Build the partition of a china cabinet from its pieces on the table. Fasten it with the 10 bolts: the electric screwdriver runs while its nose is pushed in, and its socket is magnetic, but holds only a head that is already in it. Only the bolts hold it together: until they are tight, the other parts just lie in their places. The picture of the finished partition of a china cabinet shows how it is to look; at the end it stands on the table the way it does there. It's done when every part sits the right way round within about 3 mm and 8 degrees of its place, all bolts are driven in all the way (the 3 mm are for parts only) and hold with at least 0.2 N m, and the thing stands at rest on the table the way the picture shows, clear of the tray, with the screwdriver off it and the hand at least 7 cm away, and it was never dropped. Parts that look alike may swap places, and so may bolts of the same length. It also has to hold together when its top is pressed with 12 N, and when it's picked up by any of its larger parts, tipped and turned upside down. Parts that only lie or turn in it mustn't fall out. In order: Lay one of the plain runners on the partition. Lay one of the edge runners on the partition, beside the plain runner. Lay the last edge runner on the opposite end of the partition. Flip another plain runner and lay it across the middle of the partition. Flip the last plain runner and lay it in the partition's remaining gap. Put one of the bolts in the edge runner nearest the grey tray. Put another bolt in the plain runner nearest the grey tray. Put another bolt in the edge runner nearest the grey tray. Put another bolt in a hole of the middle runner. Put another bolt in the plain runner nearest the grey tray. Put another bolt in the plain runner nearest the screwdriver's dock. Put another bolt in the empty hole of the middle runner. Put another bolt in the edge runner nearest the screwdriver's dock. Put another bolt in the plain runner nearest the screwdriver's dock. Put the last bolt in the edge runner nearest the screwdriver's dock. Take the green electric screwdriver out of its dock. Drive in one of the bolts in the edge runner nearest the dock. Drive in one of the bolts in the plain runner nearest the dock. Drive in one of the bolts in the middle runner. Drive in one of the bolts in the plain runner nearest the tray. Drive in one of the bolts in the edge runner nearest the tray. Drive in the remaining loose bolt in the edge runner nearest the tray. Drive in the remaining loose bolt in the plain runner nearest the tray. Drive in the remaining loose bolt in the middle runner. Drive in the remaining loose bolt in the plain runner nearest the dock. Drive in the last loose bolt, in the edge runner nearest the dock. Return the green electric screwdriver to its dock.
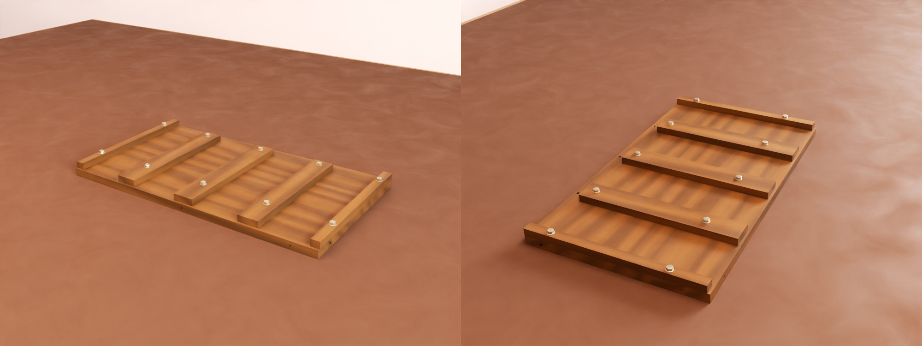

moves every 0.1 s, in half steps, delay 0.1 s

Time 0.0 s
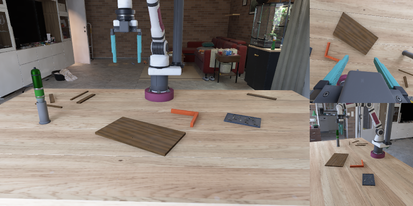C520 R475533460498600500400498507080

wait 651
R498492501500500500462
R497472502
R487460512
R465470536503500500500
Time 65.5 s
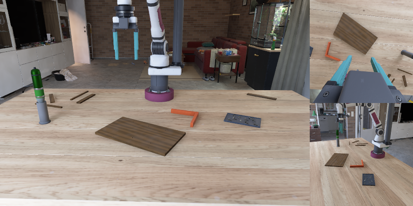C520 R474530460498600500400498507060

R446490558504502499500
R438512571506502498500
R439528578507502500500
R438536581506502501500
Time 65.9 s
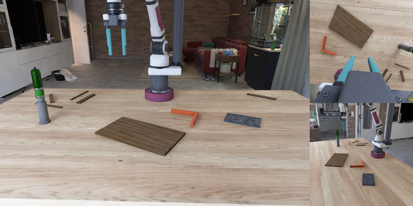C520 R462528473499600502400499508042

R439540583504504499500
R441542584504504499500
R442544583503504500500
R444548579503504500500
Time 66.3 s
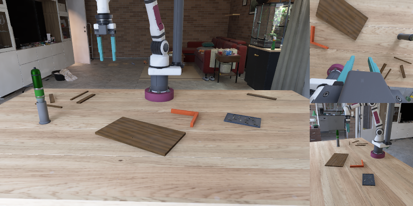C520 R450537491501600504401500511042

R446548578504506499500
R446550578504506499500
R446554578502506499500
R446558575500506500500
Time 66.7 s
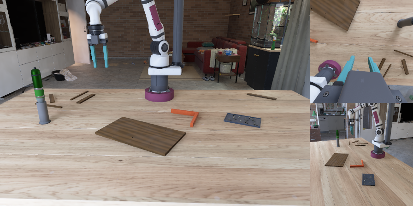C520 R438547507503600505401502515042

R445558574500508500500
R445560574500508500500
R447560572501508502500
R447558572501506502500
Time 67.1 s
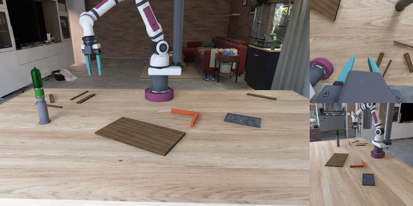C520 R427558521505600503402504519042

R448556571500508503500
R448558571499508506500
R448558571499508506500
R453556570499508506500
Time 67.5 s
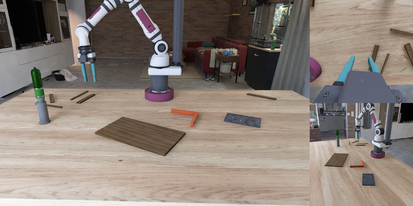C520 R416571536504600502403503525042

R457554570499506506500
R463552560500506507500
R470550550500506507500
R479548538
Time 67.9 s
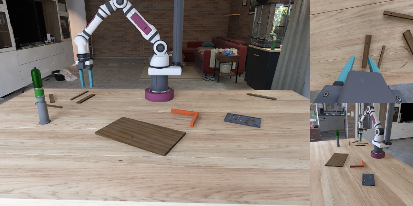C520 R406583552501600500405501530042

R488544527
R492536513
R496526505
hold
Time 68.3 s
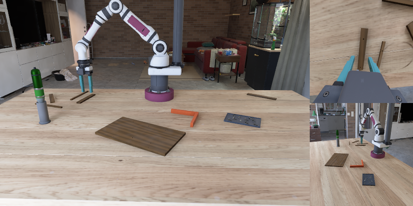C520 R404591556500600500405500531042

R500502500501502502500
hold
hold
hold
hold
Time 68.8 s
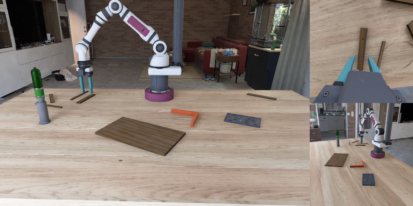C520 R403593556499600501405499532042

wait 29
R500504497
R496510488
R493518480
R495526484
R498528491
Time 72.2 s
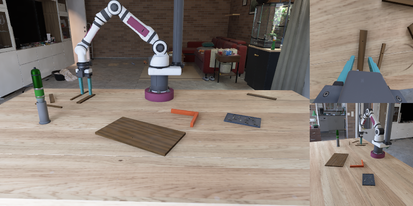C520 R403595554499600501405499532042

R499524496
R500518500
R500510500
hold
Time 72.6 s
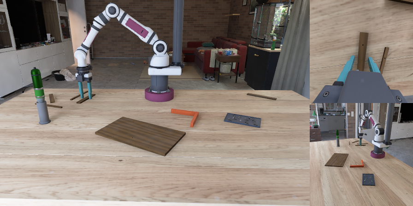C520 R402600553499600501405499532042

R500500500
R500498500500500500460
R500500500500500500460
R500500500500500500462
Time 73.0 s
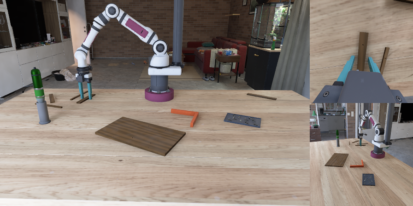C520 R402601553499600501405499532042

hold
hold
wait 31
R500496500
R500478500
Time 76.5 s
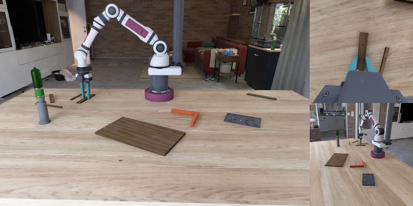C520 R402600553499600501405499532022

R504460492
R516448468500502497500
R530448443
R543458423501504494500
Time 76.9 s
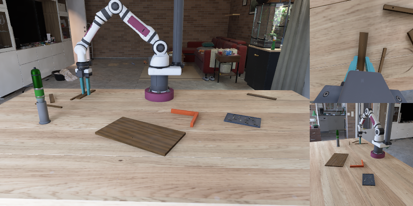C520 R405591548499600501405499533022

R551472414500506493500
R557482412501506494500
R559484411501506494500
R557488412501506494500
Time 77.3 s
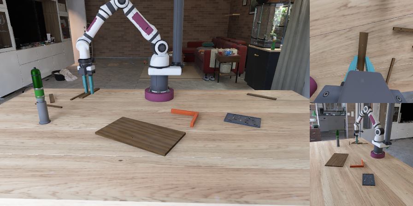C520 R416585530502600503407500536022

R557490412499506496500
R559492411500506497500
R560494410502506499500
R560496410502508499500
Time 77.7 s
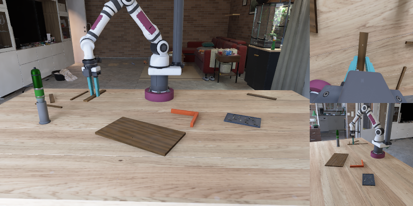C520 R428583511503600505409501541022

R557498410499508498500
R556502411499506498500
R559504411498506501500
R559506411498506501500
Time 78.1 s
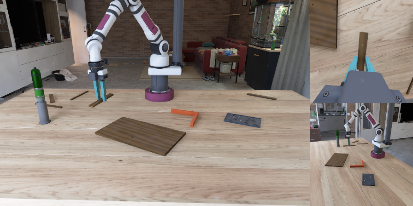C520 R440583492503600507411500545022

R557508412497506502500
R558512414497506502500
R557514415496506501500
R557514415494506502500
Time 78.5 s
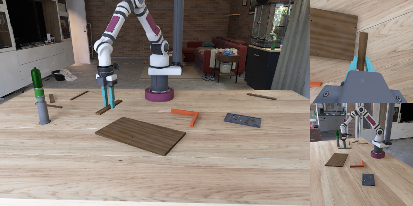C520 R453585474501600506413497549022

R556516418494506502500
R552518429494504502500
R544522439493504500500
R532528456
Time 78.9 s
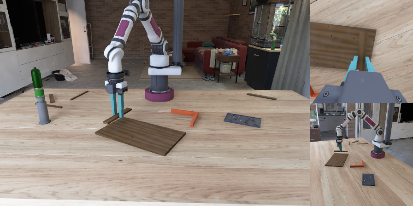C520 R463588459499600504415497552022

R522534473
R510532487
R504526495
R502516499
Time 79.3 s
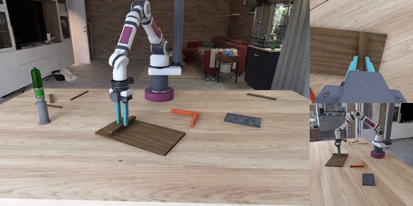C520 R468595453499600502415498553022

hold
hold
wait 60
R502506499498500501500
R502510499
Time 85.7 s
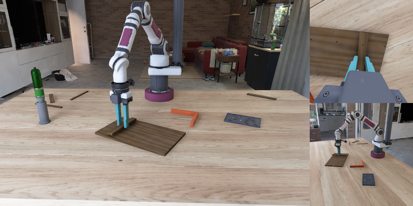C520 R468596453499600501415499553022

R502512499
R502510499
hold
hold
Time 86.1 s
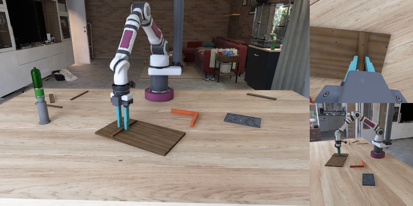C520 R469598453499600501415498553022

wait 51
R500504500
hold
hold
hold
hold
hold
hold
hold
hold
hold
hold
hold
hold
hold
hold
hold
hold
R500504500500502500514
R500502500500502500511
R500500497
hold
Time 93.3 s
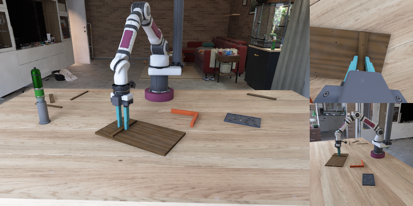C520 R469598453499600501416499554028

R500498500
hold
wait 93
R498484501
R497464502500498500494
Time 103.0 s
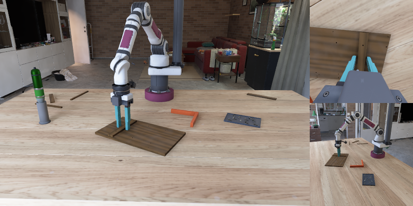C520 R469598452499600501416499554033

R482452519502498499500
R464450542503498498500
R447460562506496498500
R438472574508496497500
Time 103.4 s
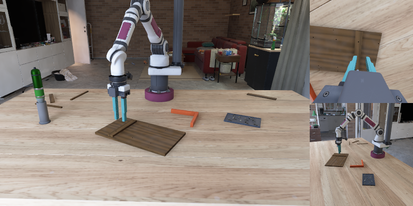C520 R465589457500600501415499553027

R438480581506496495500
R442482586506496495500
R443486588506494495500
R442488586505494496500
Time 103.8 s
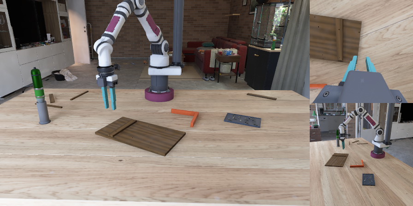C520 R452584474503600504413500550027

R443488588505494496500
R447490590505494496500
R445492591503494498500
R441494592500496497500
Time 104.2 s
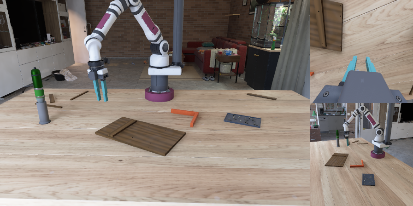C520 R441581490506600506412502547027

R441496589500496497500
R443498588500494497500
R443502588500494500500
R443504588498494501500
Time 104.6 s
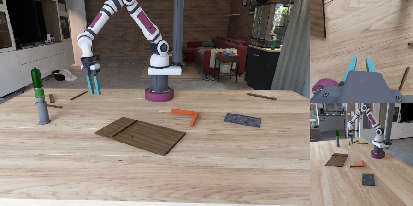C520 R427580511509599505410506543027

R442504586498494501500
R440504587498494501500
R439506586498494504500
R437506587499494506500
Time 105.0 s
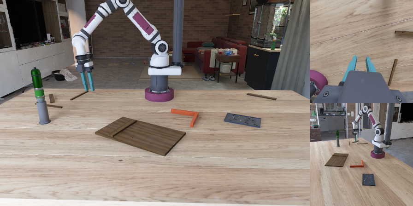C520 R415581530509600503408507539027

R437508590499496506500
R439512588499496508500
R440514587499496508500
R445516586500496507500
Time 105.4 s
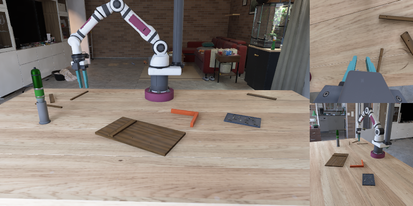C520 R402582548506600500407505535027

R453518580502496509500
R461520572502496509500
R470524557
R480530543504498505500
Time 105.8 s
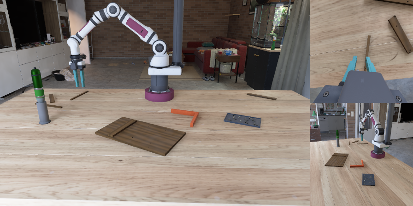C520 R392586565501600500405501533027

R488532527
R495528514
R499518506
hold
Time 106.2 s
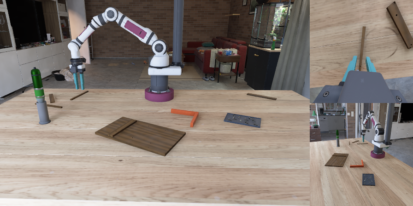C520 R389592571499600501405499532027

R500502500
hold
hold
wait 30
R500502497
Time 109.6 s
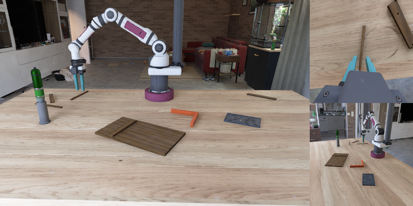C520 R389593571499600501405499532027

R498510487
R494520479
R495524484
R498526491498500501500
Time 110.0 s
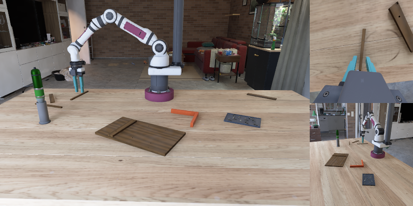C520 R388596569499600501405499532027

R500522497
R500516500
hold
hold
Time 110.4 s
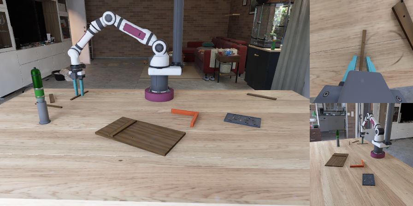C520 R388600568499600501405499532027

R500500500500500500472
hold
hold
hold
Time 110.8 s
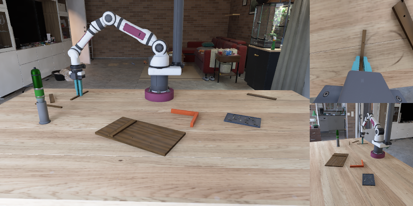C520 R388600568499600500405499532009

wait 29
R500492500
R502470499
R508454487
R519448458500502497500
